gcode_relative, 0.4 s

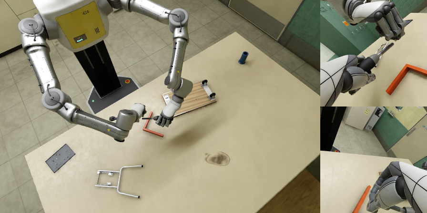R 641 -3 894, 5 4 -100, -64 77 0, 0, tips 19 45 122, 20 57 123, 7 47 74, -11 45 66. L 745 109 870, 16 -20 -97, -26 94 -24, 0, tips 25 -80 122, 25 -85 105, 5 -60 91, -13 -50 84. Base. Camera 1122 -135 1894, -41 23 -88, 57 82 -5

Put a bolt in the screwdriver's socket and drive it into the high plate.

T1 G91 G1 X0.3 Y-0.3 Z-0.1
